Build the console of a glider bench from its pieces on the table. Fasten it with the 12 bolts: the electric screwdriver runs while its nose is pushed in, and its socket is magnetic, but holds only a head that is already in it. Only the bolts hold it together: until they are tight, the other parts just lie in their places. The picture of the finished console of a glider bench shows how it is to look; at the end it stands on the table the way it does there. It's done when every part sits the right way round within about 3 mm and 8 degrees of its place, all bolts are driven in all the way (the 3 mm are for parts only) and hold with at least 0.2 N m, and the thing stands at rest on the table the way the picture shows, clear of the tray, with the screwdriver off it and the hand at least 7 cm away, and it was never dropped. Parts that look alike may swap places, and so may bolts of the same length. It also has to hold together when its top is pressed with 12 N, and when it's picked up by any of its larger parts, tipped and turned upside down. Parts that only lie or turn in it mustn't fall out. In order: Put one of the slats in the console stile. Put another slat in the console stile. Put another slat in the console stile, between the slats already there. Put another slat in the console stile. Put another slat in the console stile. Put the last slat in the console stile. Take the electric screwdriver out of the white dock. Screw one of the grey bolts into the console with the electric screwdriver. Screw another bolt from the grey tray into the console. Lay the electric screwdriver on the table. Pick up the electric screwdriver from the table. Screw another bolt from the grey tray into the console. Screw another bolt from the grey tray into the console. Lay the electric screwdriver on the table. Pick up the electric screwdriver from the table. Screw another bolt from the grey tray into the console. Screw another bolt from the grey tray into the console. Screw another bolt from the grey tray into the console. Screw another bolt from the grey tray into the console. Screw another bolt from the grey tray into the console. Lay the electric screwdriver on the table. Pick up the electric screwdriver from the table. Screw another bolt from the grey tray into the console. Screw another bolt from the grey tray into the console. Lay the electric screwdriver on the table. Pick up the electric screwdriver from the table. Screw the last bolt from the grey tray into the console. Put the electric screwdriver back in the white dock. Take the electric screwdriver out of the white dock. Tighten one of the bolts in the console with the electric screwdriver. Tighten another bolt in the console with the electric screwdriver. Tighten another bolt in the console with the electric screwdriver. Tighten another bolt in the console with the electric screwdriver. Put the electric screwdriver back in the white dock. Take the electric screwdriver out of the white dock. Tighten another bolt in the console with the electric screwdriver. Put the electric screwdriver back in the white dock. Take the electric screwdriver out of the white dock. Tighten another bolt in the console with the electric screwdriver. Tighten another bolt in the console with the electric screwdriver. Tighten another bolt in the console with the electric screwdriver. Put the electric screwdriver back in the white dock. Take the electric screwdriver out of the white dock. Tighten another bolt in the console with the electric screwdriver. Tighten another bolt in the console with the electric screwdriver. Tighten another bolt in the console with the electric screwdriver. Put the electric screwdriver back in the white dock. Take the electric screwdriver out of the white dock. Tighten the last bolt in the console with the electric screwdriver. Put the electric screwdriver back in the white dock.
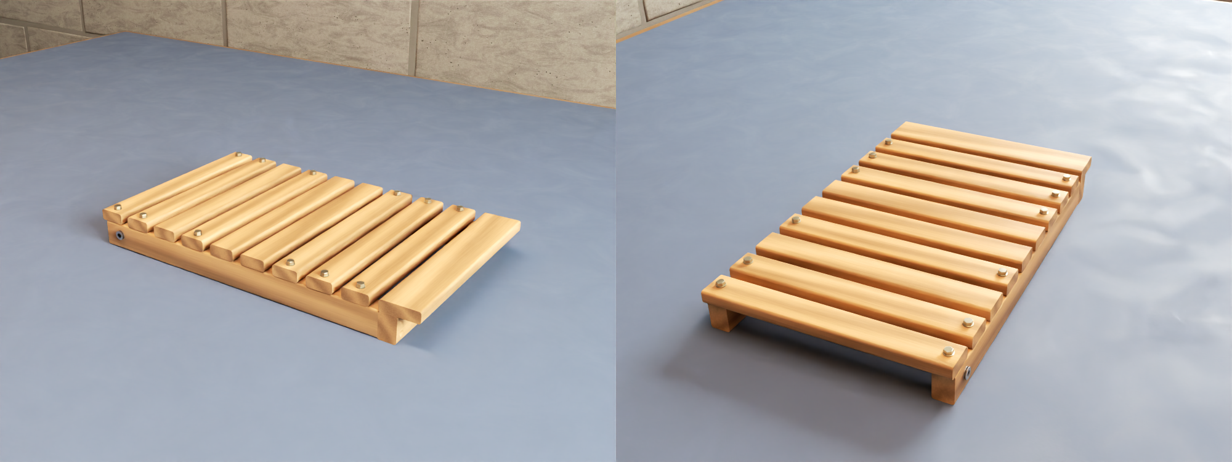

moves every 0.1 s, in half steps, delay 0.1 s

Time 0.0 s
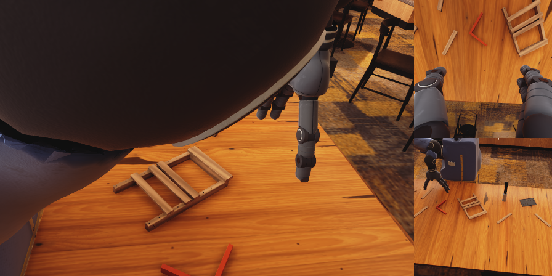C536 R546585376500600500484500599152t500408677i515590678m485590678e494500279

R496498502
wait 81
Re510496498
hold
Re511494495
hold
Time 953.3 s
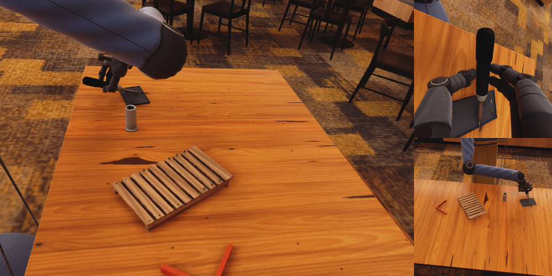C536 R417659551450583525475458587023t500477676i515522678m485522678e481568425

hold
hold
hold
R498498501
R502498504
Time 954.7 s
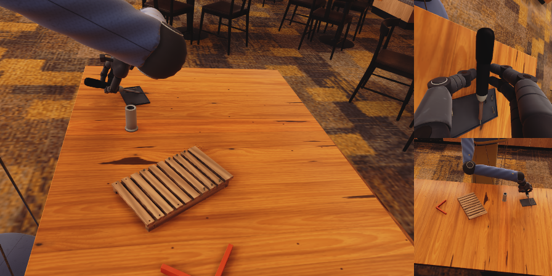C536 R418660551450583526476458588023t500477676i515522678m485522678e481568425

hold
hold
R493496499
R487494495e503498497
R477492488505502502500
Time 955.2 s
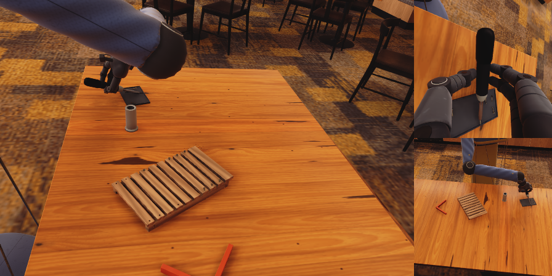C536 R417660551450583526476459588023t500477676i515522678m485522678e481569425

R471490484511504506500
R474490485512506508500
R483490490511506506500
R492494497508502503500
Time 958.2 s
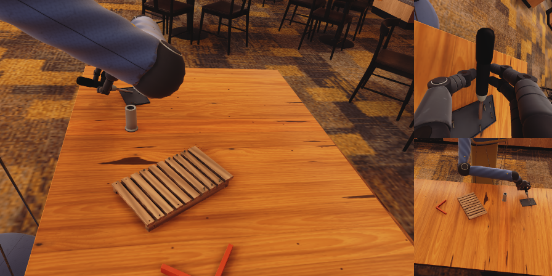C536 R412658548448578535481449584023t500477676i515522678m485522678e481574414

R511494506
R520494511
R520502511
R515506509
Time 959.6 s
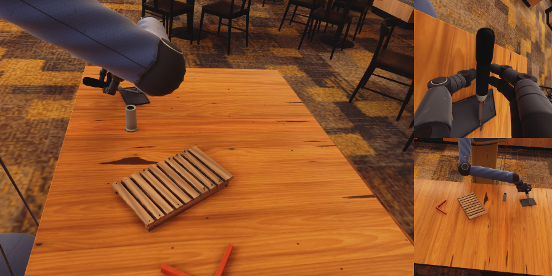C536 R417659550448577536482449584023t500477676i515522678m485522678e481573415

R503498503
R503500503
R501502502
R500500500
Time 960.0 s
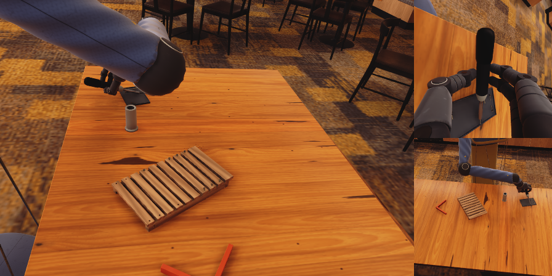C536 R418660551448577536482449584023t500477676i515522678m485522678e481573415

R500498500
hold
hold
hold
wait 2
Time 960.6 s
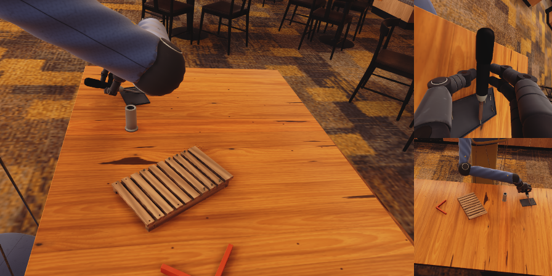C536 R418660551448577536482449584023t500477676i515522678m485522678e481574415

hold
R501496502
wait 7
R498496501
R493496499
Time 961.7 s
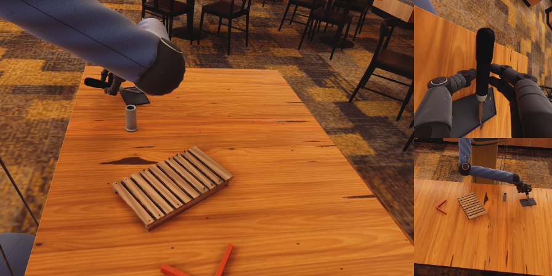C536 R418660551448577536482449584023t500477676i515522678m485522678e481573415

R483494492503502501500e503502488
R472490486508504503500
R471488484511504506500
R477490488514506507500
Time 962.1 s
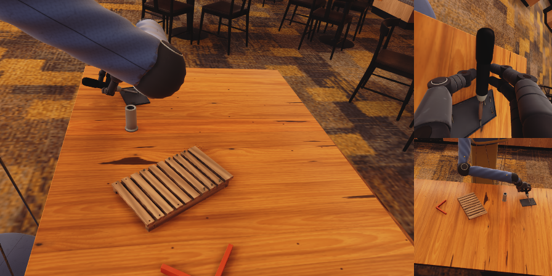C536 R415659550448576538484447583023t500477676i515522678m485522678e481575412

R486494493511504506500
hold
hold
hold
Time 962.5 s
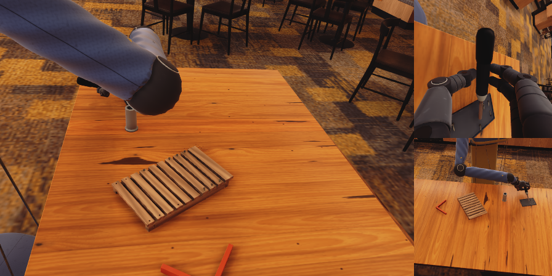C536 R412658548446571545488440579023t500477676i515522678m485522678e480579405

hold
hold
hold
hold
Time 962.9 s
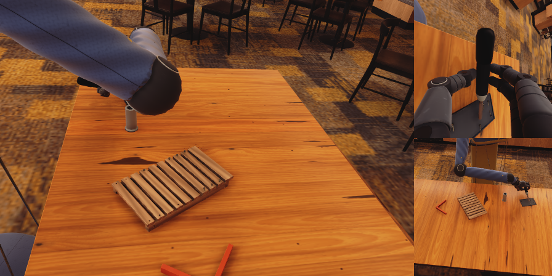C536 R412658548446571545488440579023t500477676i515522678m485522678e480579404

hold
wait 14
R501496502
R511494506
R517496510
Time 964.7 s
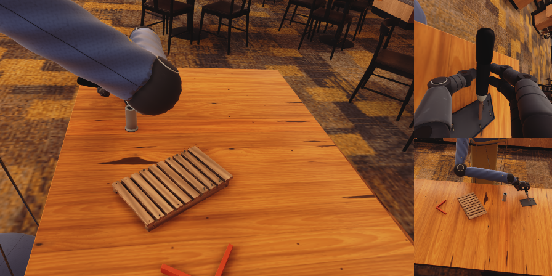C536 R413658548446571545488440579023t500477676i515522678m485522678e480579404

R517502510
R512506508
R506502504
R501498502
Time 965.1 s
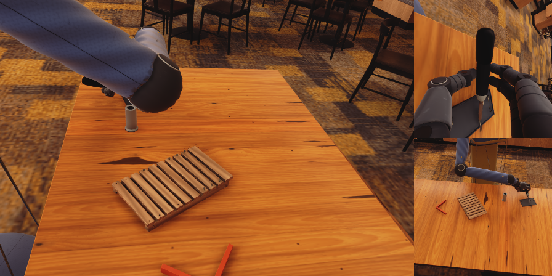C536 R417659550445571545488440579023t500477676i515522678m485522678e480578406

hold
hold
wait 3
R503498501
R504500500
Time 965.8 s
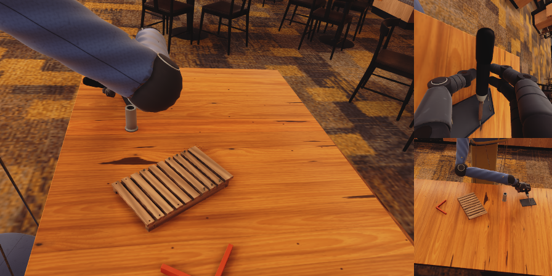C536 R417659550446571545488440579023t500477676i515522678m485522678e480578406

R503502501
hold
R501498502
hold
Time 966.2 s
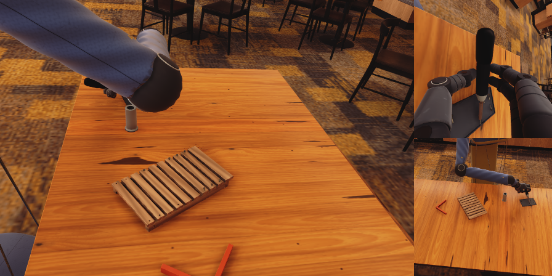C536 R418660550446571545488440579023t500477676i515522678m485522678e480578406

hold
hold
hold
hold
hold
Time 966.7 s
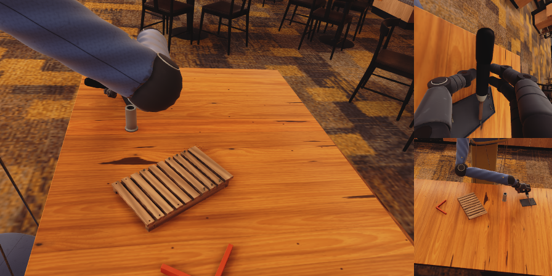C536 R418660550446571545488440579023t500477676i515522678m485522678e480578406

hold
hold
R501498502
hold
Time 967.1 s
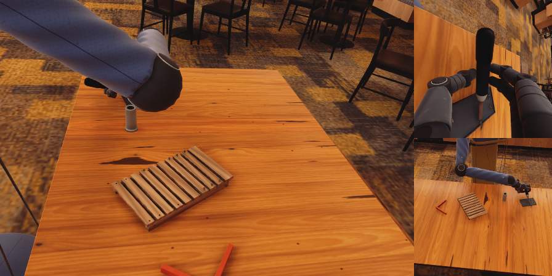C536 R418660551445571545488440579023t500477676i515522678m485522678e480578406

hold
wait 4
R497496499
R492494497
R484494494503502501500
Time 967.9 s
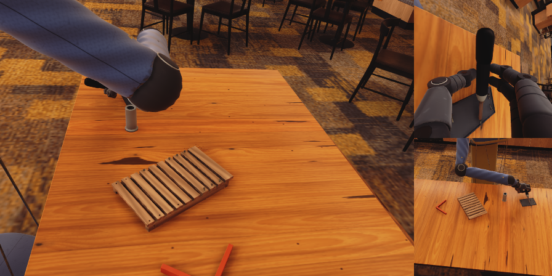C536 R418660550446571545488440579023t500477676i515522678m485522678e480578406

R473492488508504503500
R471490484511506506500
R479490485513506505500
R485492491510504504500
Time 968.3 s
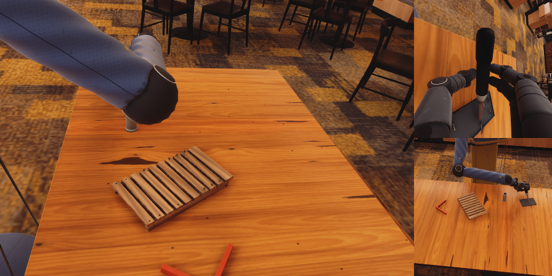C536 R414659548445566551492435576023t500477676i515522678m485522678e479582400

hold
hold
hold
hold
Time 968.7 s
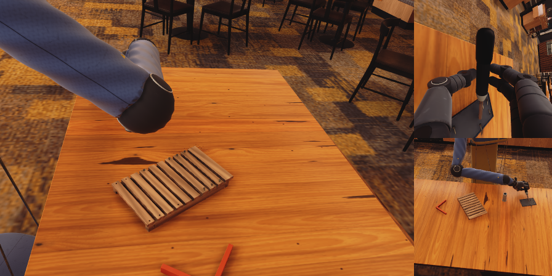C536 R412658547445564554494433574023t500477676i515522678m485522678e477584396

hold
hold
hold
hold
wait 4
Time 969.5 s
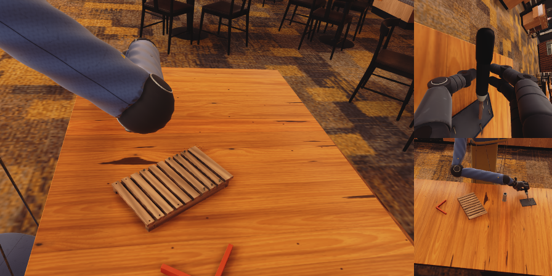C536 R412658547445564554494433574023t500477676i515522678m485522678e477584395

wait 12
R502496499
R513496501502496499500
R523496503502494499500e511482511
R521502508m500483494
R515508509
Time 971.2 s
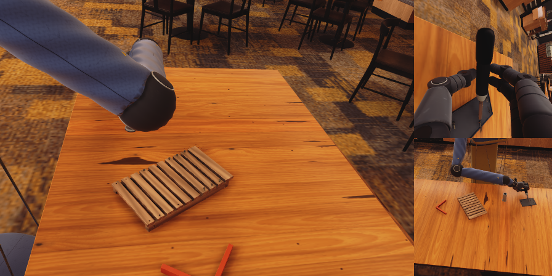C536 R415658547444563553492432573023t500477676i515522678m485522678e478583396

R506504504
hold
hold
hold
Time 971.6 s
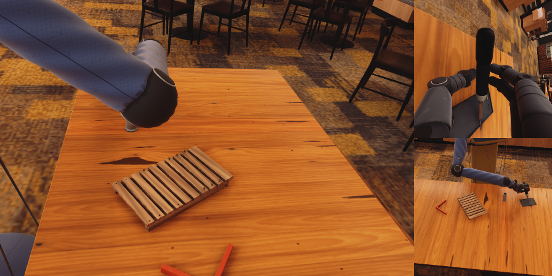C536 R418660549444563553492432573023t500477676i515522678m485522678e478582397

R498498501
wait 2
R501498502
R503500503
R503502503
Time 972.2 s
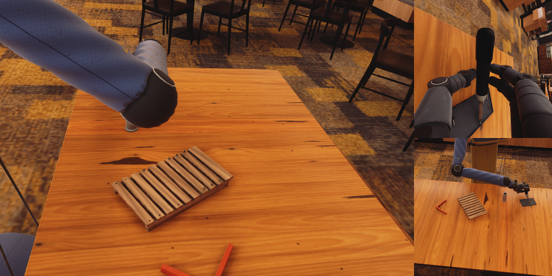C536 R418660549444563553492432573023t500477676i515522678m485522678e478582398

hold
R498498501
hold
hold
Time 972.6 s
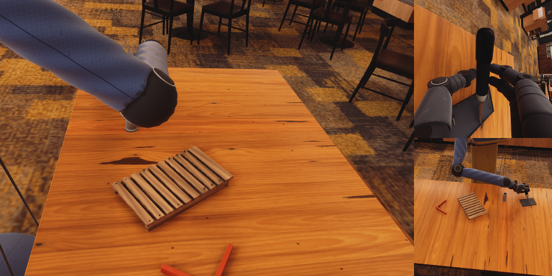C536 R419661549444564553492432573023t500477676i515522678m485522678e478582398

R499496503
hold
hold
hold
hold
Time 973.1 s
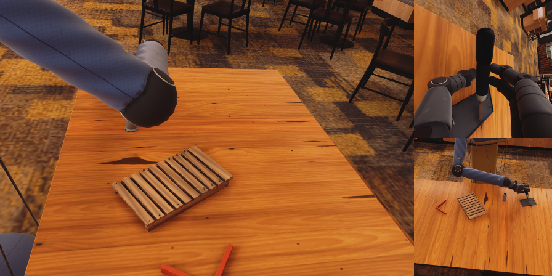C536 R419660549444564553492432573023t500477676i515522678m485522678e478582398

hold
hold
hold
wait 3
R501498502
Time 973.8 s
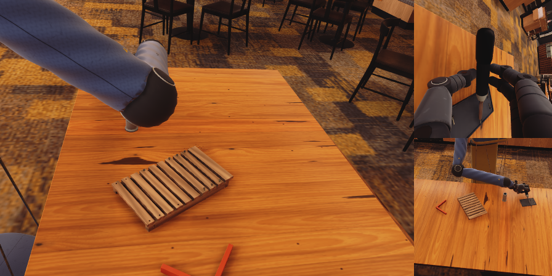C536 R419660549444563553492432573023t500477676i515522678m485522678e478582398

hold
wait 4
R497496499
R492494497
R488494497495498498500
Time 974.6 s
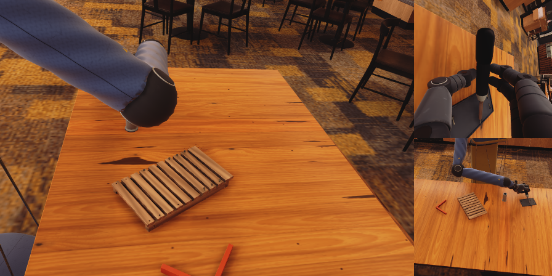C536 R419660549444564553492432573023t500477676i515522678m485522678e478582398

R483492496486492493500
R482490499477488488500
R482490499474488485500
R484490498474488485500
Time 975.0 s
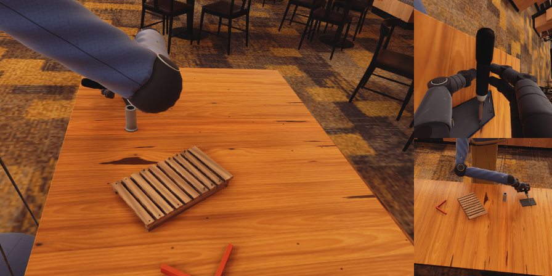C536 R415660548446574540482444581023t500477676i515522678m485522678e481576409

R486490497474488485500e511448587
R487490499472488486500
R489490500472488486500
R490492502472488486500
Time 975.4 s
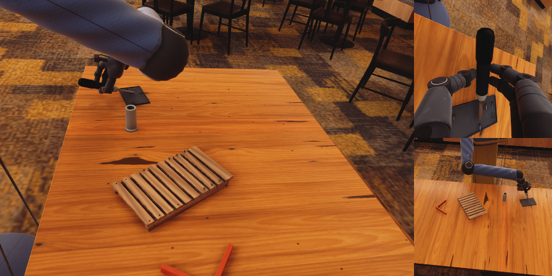C536 R413659547451585520470462588023t500477676i515522678m485522678e482566428

R491492504472488486500e487444601
R493490505477490488500e489444587
hold
hold
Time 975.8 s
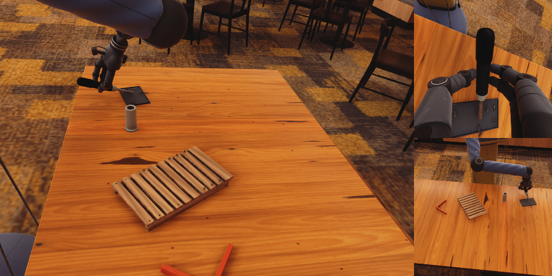C536 R412658548457590504462478590023t500477676i515522678m485522678e480557443

hold
hold
hold
hold
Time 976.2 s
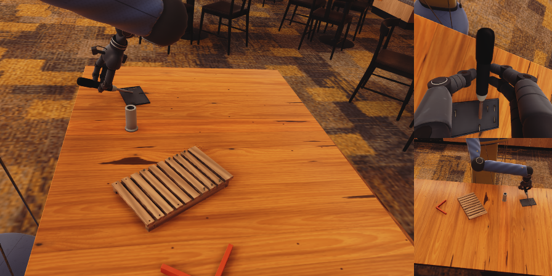C536 R412658547457590504462478590023t500477676i515522678m485522678e480557444

hold
hold
hold
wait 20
R501496502
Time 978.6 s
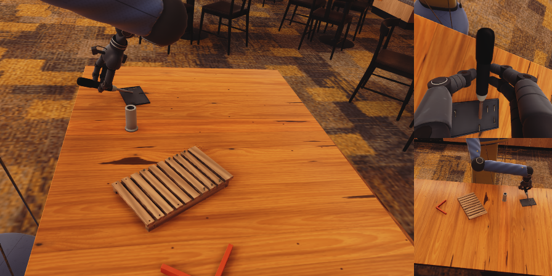C536 R412658548457590504462478590023t500477676i515522678m485522678e480557444

R508494509500504500500
R516494517500506500500
R520500516
R515506511
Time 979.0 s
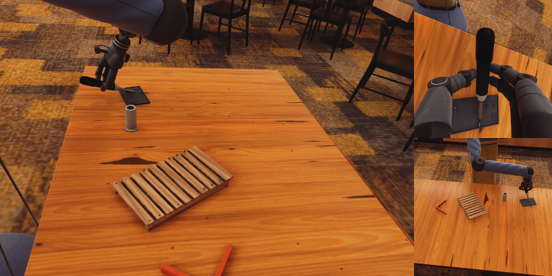C536 R415658550457590505465478591023t500477676i515522678m485522678e480556444

R507504506
hold
hold
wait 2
R498496501499500498500
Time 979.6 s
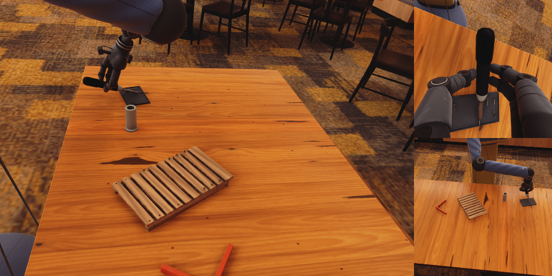C536 R417659551457590505465478591023t500477676i515522678m485522678e479556445

R500498500
R503498501
R503498501
R501500502
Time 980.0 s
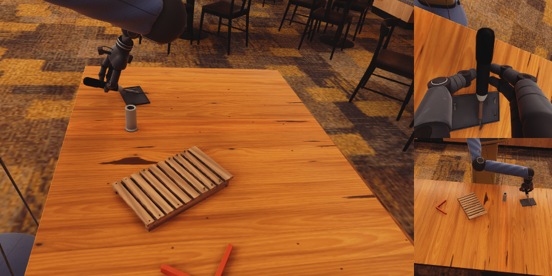C536 R418659551458590505464479591023t500477676i515522678m485522678e479556445

R501502502
R501500502
hold
R499496503
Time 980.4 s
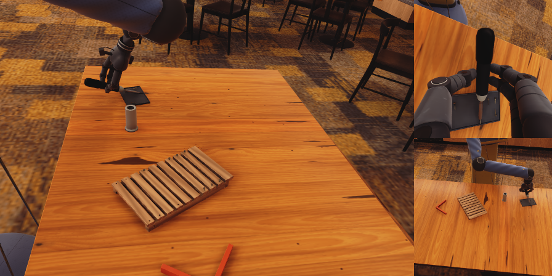C536 R418660551458590505464479591023t500477676i515522678m485522678e479556445

hold
hold
hold
hold
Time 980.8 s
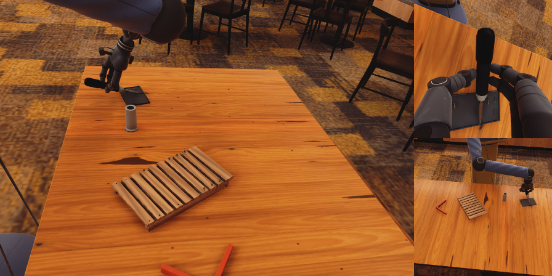C536 R418660551458591505464479591023t500477676i515522678m485522678e479556445

R497496499
R492496497
R485494495e501490506
R475490491494498496500e500468526
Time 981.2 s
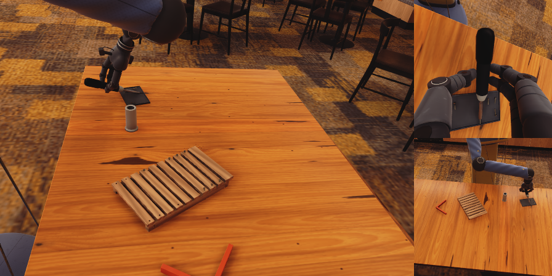C536 R418660551458591505464479591023t500477676i515522678m485522678e479556445

R469488489489496494500e495454545
R475488491487494495500e490454552
R485488495489494494500
R493492499e492480527
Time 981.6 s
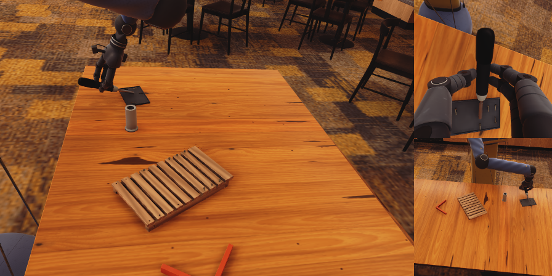C536 R412658549461592497461487591023t500477676i515522678m485522678e478547454

hold
R500496500498500501500
hold
hold
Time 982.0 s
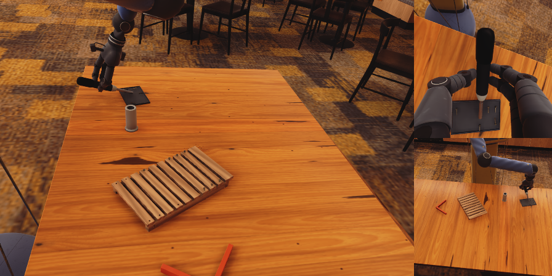C536 R412658548462592494460489591023t500477676i515522678m485522678e477546456

R497496499
hold
hold
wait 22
R502496504e501492506
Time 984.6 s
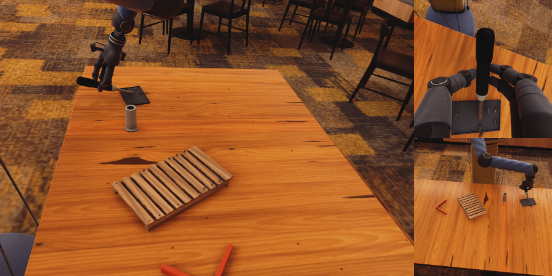C536 R412658548462592494460489591023t500477676i515522678m485522678e477546456

R513494510e504470514
R523494514e503462518
R523500512
R515506509502500499500
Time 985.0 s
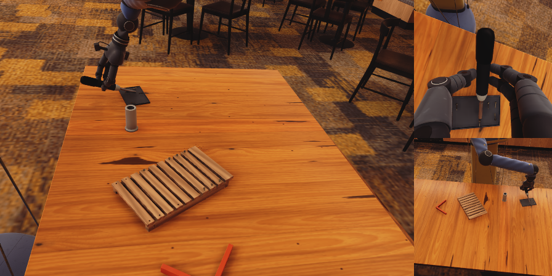C536 R416658551462592494460489591023t500477676i515522678m485522678e478540459

R506504504
hold
hold
hold
hold
